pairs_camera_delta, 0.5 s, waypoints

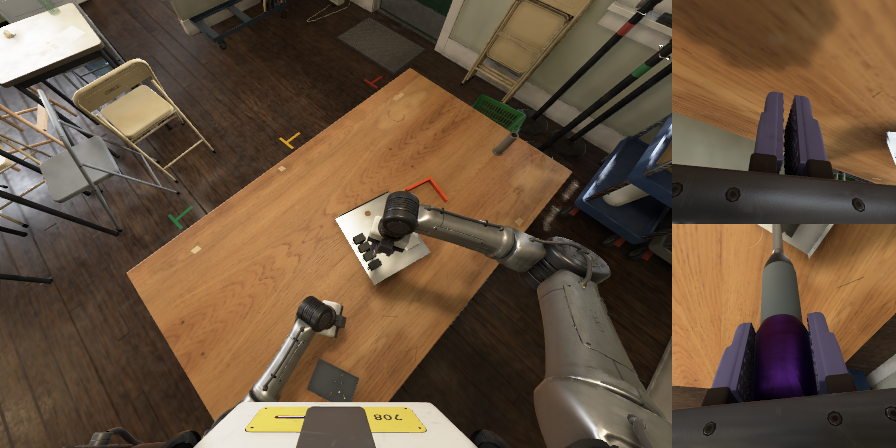R 131 63 637, -5 50 87, 94 33 -13, 36. L 10 328 750, 39 48 78, 24 -88 42, 6. Base. Head 0 69. Camera 883, 0 -36 -93

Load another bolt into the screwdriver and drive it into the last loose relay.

R: position x=+20 y=-23 z=+22 rotation rx=-3.5 ry=-11.9 rz=-32.2 grip=-36 | L: position x=-21 y=+109 z=-44 rotation rx=+4.6 ry=-19.5 rz=-1.6 grip=+2
